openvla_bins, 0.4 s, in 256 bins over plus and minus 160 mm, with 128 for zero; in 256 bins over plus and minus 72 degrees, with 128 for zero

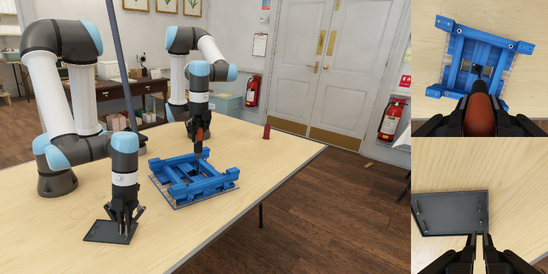R -253 280 799, -7 97 21, 99 10 -10, 10. L -29 -4 1054, -2 93 37, 68 -26 69, 36. Camera 624, 4 -92 -38

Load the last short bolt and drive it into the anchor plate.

128 128 128 128 128 128 30 129 128 128 128 128 128 3
